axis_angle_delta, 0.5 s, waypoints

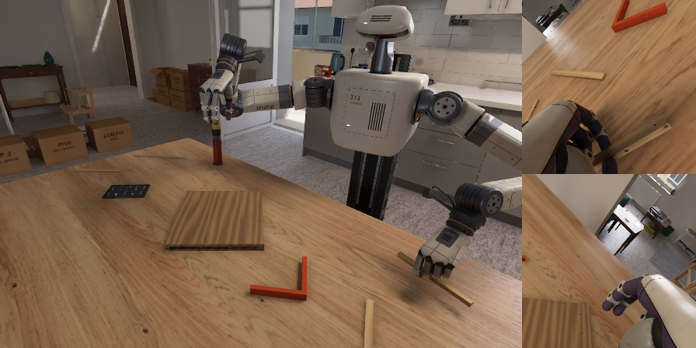R 542 -303 328, 7 7 -99, 99 14 8, 63, tips 15 7 124, 24 83 126, 6 87 125, -10 40 66, -21 39 60. L 489 307 21, 0 0 -100, -93 37 0, 0, tips 18 -36 105, 19 -58 107, 6 -44 63, -10 -43 56, -22 -41 51. Base. Camera 1191 298 564, -74 -52 -43, -58 82 1

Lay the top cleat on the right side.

right position: 1.1 3.6 1.3; rotation: 0.35 -0.45 0.82 22.1; gripper: 3.6; thumb: 0.0 1.3 0.0; index: 0.0 -1.2 0.0; middle: 0.0 -1.6 0.0; ring: 0.0 0.0 0.0; little: 0.1 -0.1 0.0
left position: 0.6 -8.6 7.0; rotation: -0.47 -0.20 -0.86 20.2; gripper: 0.0; thumb: 0.1 -1.0 -0.4; index: 0.1 1.0 -0.5; middle: 0.0 0.0 0.0; ring: 0.0 0.0 0.0; little: 0.0 0.0 0.0
base: 0.0 0.0 0.0
